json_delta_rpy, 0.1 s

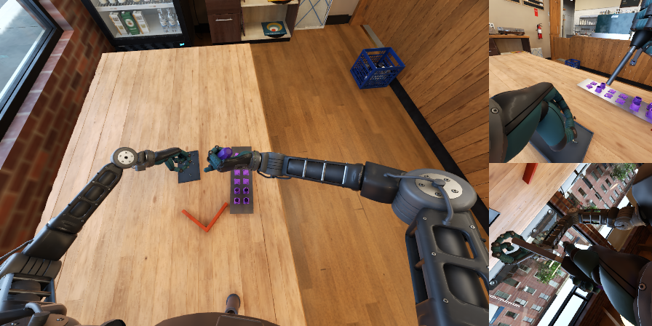R 474 154 237, 55 82 18, -83 53 17, 0, tips 65 95 79, 21 38 83, 5 32 71, -11 38 73. L 463 277 54, -21 -56 -80, -92 40 -3, 0, tips 18 -40 106, 19 -52 108, 7 -45 63, -10 -43 56. Base. Head 7 66. Camera 220 7 702, 41 5 -91, 12 -99 0

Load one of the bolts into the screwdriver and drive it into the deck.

{"right": {"position": {"x": -0.2, "y": 18.9, "z": -0.1}}, "left": {"position": {"x": -0.2, "y": 0.4, "z": 2.1}, "rotation": {"roll": -4.9, "pitch": 1.5, "yaw": 1.5}}}
